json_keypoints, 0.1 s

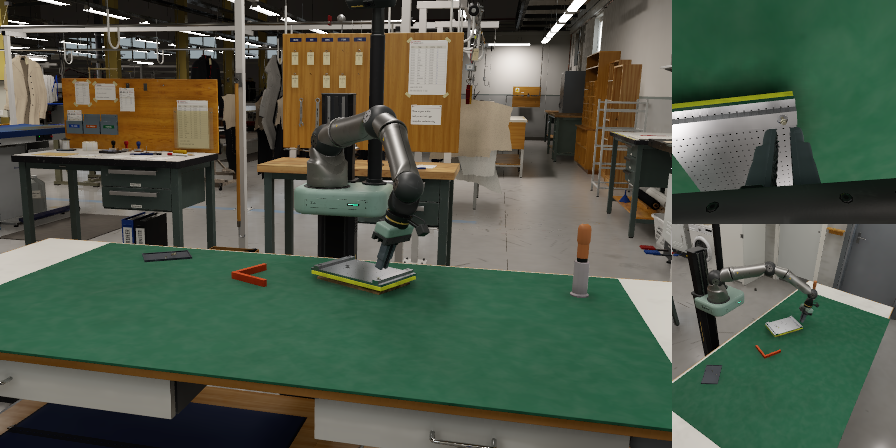R 610 296 85, -11 -30 -95, 88 -47 4, 11. Base. Camera 2299 567 532, -95 -23 -20, -23 97 1
{"arm": {"points": [623.1, 331.3, 199.0, 595.8, 302.9, 84.6, 623.2, 288.3, 85.9]}, "base": [0.0, 0.0, 0.000]}

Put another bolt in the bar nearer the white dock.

{"arm": {"points": [623.6, 325.9, 199.1, 596.7, 297.8, 84.5, 624.1, 283.1, 85.9]}, "base": [0.0, 0.1, 0.000]}
